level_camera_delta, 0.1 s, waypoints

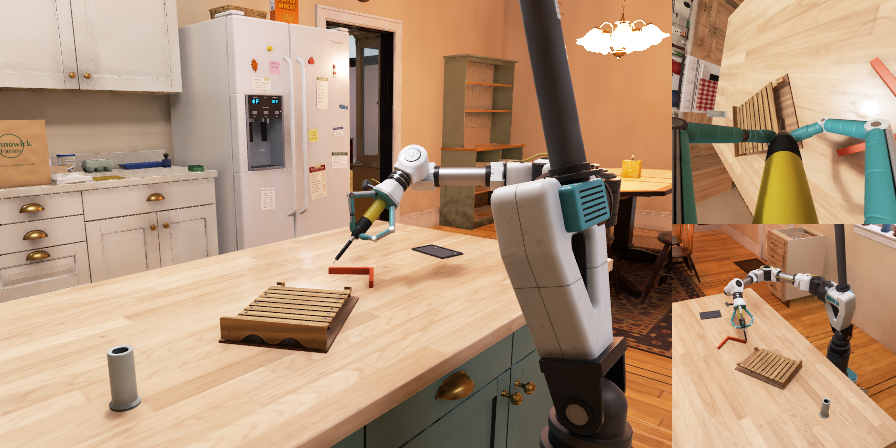R 35 316 1314, -61 67 -42, 64 73 23, 19, tips 0 -17 166, 15 7 166, -13 7 166. Base. Camera 446, 0 20 98, 100 1 0

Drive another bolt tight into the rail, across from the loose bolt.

R445486470524490483486t500522485i474483477m519489485 B500501500
